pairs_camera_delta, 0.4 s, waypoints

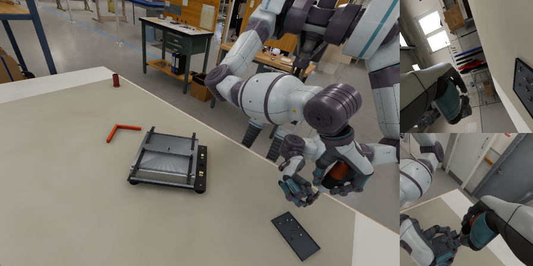R 364 145 538, -15 78 61, 93 32 -18, 22, tips 21 34 153, 34 76 154, 9 77 154. L 349 229 599, 35 72 -60, 85 3 53, 2, tips 23 -42 133, 27 -75 135, 9 -55 92. Base. Camera 652, 15 -78 -60

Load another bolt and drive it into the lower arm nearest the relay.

R: position x=+6 y=-31 z=-23 grip=-15 thumb thumb_x=+2 thumb_y=+25 thumb_z=-7 index index_x=-2 index_y=-12 index_z=-4 middle middle_x=+0 middle_y=-11 middle_z=-4 | L: position x=+0 y=+0 z=+0 grip=-1 thumb thumb_x=+0 thumb_y=+0 thumb_z=+0 index index_x=+0 index_y=+0 index_z=+0 middle middle_x=+0 middle_y=+0 middle_z=+0 | base forward=+0 left=+0 turn_left=+0.0
